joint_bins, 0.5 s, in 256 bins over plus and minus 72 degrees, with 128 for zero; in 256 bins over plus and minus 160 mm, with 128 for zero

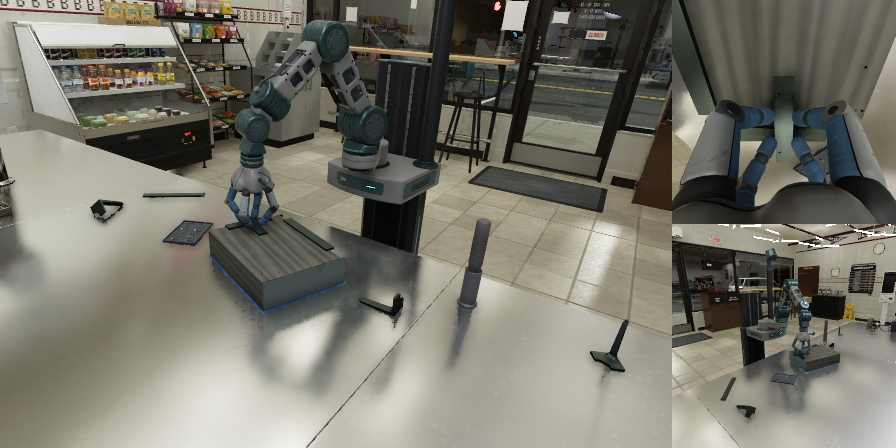R joints -24 39 26 115 6 39 42, 545 -58 861, -3 -8 -100, 48 -88 6, 39, tips 0 -30 156, 28 0 156, 0 28 156, -27 0 156. Torso joints 589. Base. Camera 1308 776 1358, -74 -53 -41, -60 80 5

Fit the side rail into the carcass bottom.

128 128 128 128 128 128 128 79 128 128 128 128 128 128 128 128 128 128 128 128 128 128 128 128
